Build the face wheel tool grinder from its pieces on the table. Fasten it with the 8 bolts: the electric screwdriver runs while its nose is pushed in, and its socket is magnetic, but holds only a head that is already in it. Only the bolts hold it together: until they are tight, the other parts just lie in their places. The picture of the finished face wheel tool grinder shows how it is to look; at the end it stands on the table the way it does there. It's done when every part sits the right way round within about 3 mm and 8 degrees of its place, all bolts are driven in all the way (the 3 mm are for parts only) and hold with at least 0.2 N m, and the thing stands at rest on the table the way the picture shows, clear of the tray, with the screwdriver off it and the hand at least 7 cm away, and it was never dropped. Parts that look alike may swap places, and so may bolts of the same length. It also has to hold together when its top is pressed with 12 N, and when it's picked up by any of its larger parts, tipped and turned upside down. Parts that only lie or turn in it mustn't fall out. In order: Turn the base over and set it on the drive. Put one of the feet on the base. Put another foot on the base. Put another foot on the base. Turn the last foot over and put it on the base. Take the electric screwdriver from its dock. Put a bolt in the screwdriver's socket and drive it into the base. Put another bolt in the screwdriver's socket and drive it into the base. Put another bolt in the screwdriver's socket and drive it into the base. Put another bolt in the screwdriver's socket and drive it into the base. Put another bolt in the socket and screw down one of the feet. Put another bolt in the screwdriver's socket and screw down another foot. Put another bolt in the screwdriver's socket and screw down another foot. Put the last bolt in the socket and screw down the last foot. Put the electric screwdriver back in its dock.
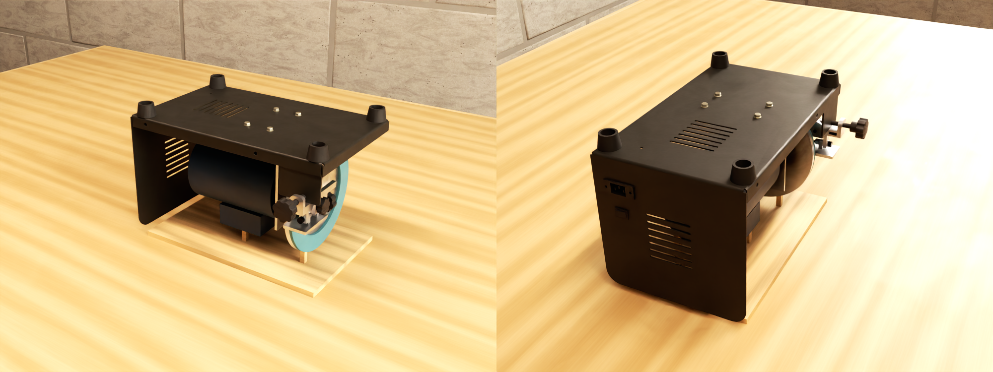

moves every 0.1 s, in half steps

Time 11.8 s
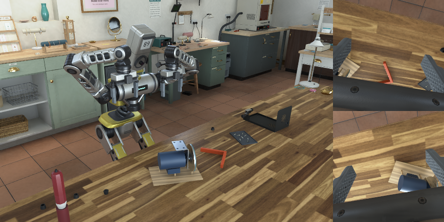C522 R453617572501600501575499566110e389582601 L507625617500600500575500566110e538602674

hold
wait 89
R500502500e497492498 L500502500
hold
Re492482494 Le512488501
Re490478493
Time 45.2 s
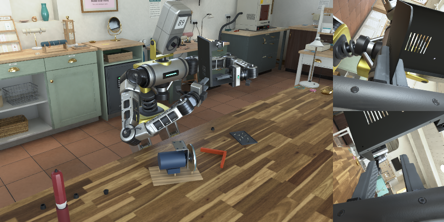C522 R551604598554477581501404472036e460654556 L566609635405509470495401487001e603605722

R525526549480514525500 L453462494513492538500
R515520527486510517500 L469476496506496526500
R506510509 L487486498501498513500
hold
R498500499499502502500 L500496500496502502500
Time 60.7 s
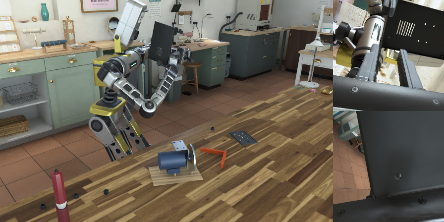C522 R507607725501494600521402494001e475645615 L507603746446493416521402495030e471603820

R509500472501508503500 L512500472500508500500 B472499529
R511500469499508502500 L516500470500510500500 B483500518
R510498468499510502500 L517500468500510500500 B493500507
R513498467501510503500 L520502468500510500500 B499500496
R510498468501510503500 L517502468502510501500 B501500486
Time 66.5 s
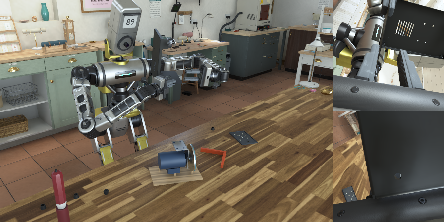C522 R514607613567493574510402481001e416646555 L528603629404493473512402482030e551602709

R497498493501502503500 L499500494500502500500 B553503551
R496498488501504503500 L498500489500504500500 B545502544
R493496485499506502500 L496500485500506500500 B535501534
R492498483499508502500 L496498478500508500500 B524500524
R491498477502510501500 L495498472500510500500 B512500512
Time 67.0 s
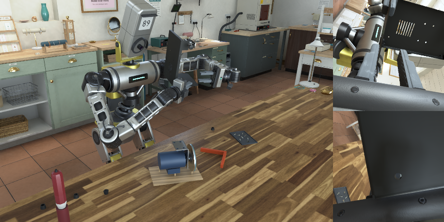C522 R531607604559493580512402483001e441645533 L544603621407493463514402483030e558603704

R490496476502510501500 L495498472500510500500
R490496476501508503500 L494498474500508500500
R491498484499506502500 L494498481500506500500
R497500491 L498500489
hold
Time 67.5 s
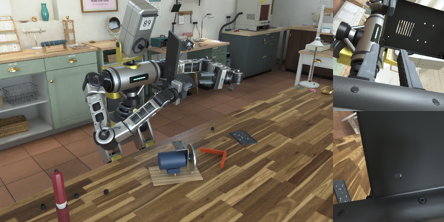C522 R530607599564493577511402482001e437645530 L543603615405493469513402482030e562605697

L500500500
hold
hold
L500500500
hold
R500500500500500500500
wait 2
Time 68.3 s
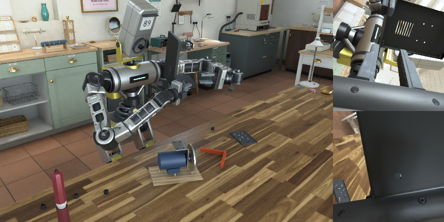C522 R530608599564493577510402482001e437646531 L543603615405493468513402482030e562605697

hold
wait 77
R498500499498500503500 L499502494497500498507
R496504495488500511500 L503514471480502491500
R493508488479500517500 L508526445460502485517
R494510484474500521500 L512536426447504478500
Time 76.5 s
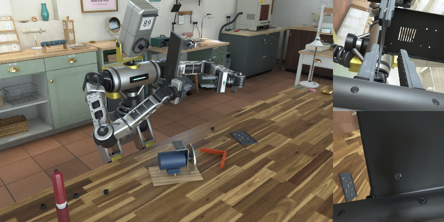C522 R529609598564506577517402493001e437640527 L544607607404494471505400502030e565607691

R492510483474502521500 L513540417439504475527
R492510483474502521500 L513540414438504474500
R491510482476500520500 L512540416438502474519
R491508482476500520500 L510540417438502474500
R489508480476502520500 L510540417438502474514e503520410
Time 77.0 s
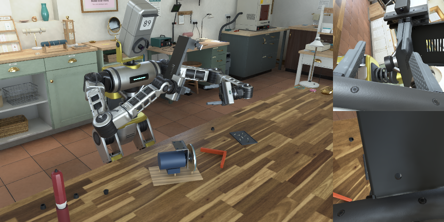C522 R527612593560538570536408518001e439624520 L548618585403501476485419556082e570615666

R489508480475502519500 L508540418438504474500
R487510479476500520500 L504540420439504473516
R487510479478500519500 L500540425439504475500
R487508477479502520500 L499536431438504474511
R484508474478502521500 L497534437438504474500
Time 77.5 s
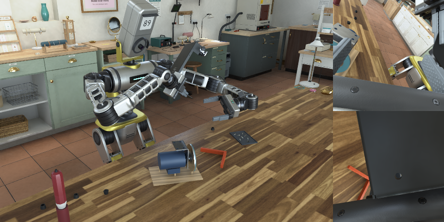C522 R524616587551565557553424538001e441611518 L548628565403510476474468591110e568620643

R483508472478502521500 L497530444438504474500
R483510469481502521500 L497528452438504474500
R482510466481502521500 L497526459442504475500
R482510463483502522500 L499520470453504480500
R480512462484502523500 L499514480467502487500
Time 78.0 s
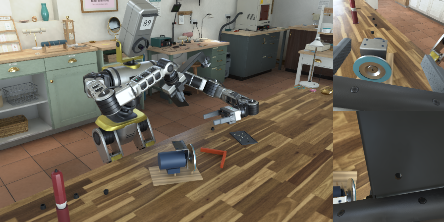C522 R519620578536585539568448552001e444600518 L548635554405517473477521595110e563622631

R477512460485504521500 L500508490483500493500
R474514456487504523500 L499502497495500497500
R471514451490506522500
R470516448493506522500
R470516445497506522500 L500500500
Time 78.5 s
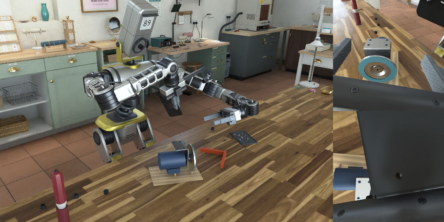C522 R512625565517596524579472555001e443595518 L547635553405518473478526594110e562623630

R471516444500506522500
R471516444504508519500
R470516445508510517500
R468516447511510515500
R471516446513510513500
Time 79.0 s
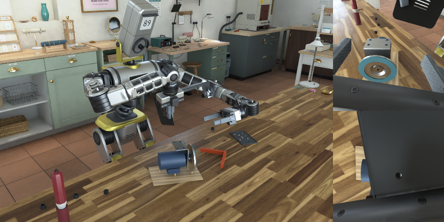C522 R503631550500597525587488548001e438597516 L548635553405518473477525594110e562623630

R471518446515510510500
R471518446516512509500
R471516446516512509500
R472516449516512509500
R473516450516512509500e471508492
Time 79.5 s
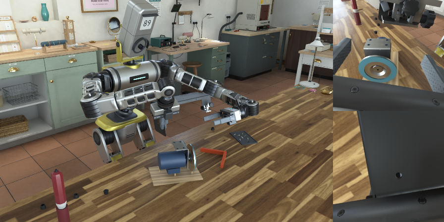C522 R496636536493593536593493537001e430601514 L548635553405518473477525594110e562623630

R473516448516512509500
R471516446516512509500e476496496
R473518448516512509500 Le503500502
R475520449514512507500 Le505506503
R476526454514512507500e489506498
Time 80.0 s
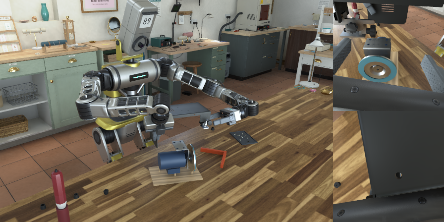C522 R488643522488587547597500526001e426603513 L547636553406518473477525594110e562621630

R480530462514510505500e491494499
R486530471510506500500 Le503500499
R490540483506502499500 Le505512503
R497540491504502498500 Le508520506
R502528497 Le508518506
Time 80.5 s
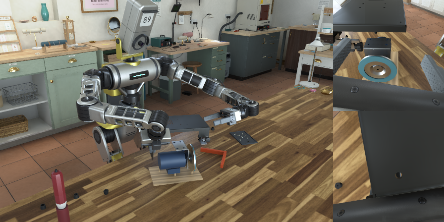C522 R485653516486584552598503521001e425604513 L548635553405518473477525594110e562620630

R500518500 Le508516506
R502506501 Le508516506
R502500501 Le508516506
Le508516506
Le508518506
Le508518506
Le508518506
Le508518506
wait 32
R500500500
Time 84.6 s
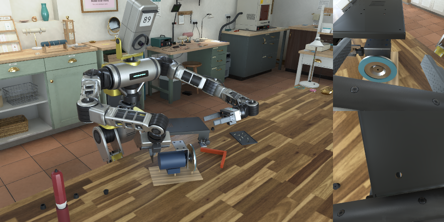C522 R485655516486584552598503521001e425606513 L548635553405518473477525594110e562620630

R502512501
R503524499505498493500
R503530499
R503530499
R500532500
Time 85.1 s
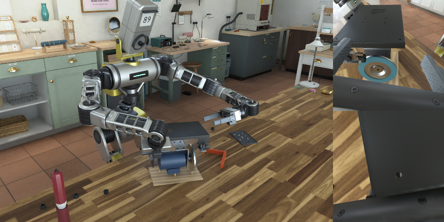C522 R486662516487584552598502522001e426609514 L548635553405518473477525594110e562620630

R500532500
R500532500
R500532500
R500532500
R500532500
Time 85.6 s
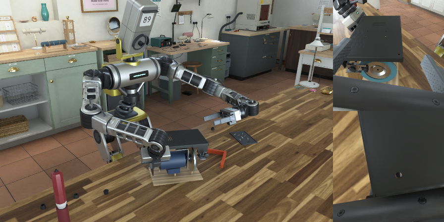C522 R485672515487584552598502522001e427613515 L548635553405518473477525594110e562620630

R502528501
R499526502
R497518501
R494510498
R494504498
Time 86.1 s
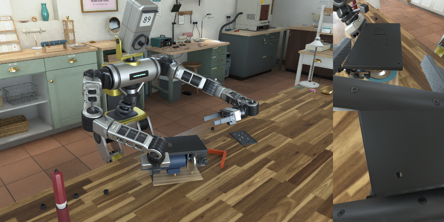C522 R485679515487584552598502522001e428616516 L548635553405518473477525594110e562620630

R496500499
R497498501
R497498501
hold
hold
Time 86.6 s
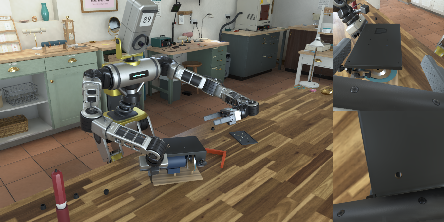C522 R483680515487584552598502522001e427616516 L548635553405518473477525594110e562620630

hold
hold
hold
hold
hold
hold
hold
hold
hold
hold
hold
hold
hold
hold
hold
hold
hold
hold
hold
hold
hold
hold
hold
hold
hold
hold
hold
hold
hold
hold
hold
hold
hold
hold
hold
hold
hold
hold
R500496500
hold
hold
R500496500
R499496497
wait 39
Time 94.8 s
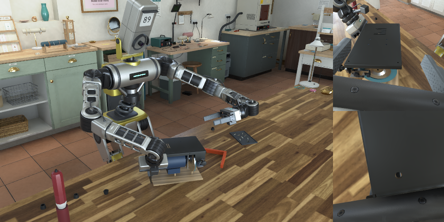C522 R483680515487584552598502522001e426616515 L548635553405518473477525594110e562620630

R502496501503500495517
hold
R500496500
hold
hold
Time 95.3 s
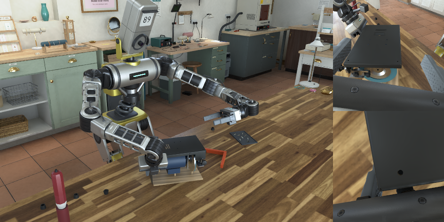C522 R483679515489584553598499522018e426616515 L548635553405518473477525594110e562620630

hold
hold
hold
hold
hold
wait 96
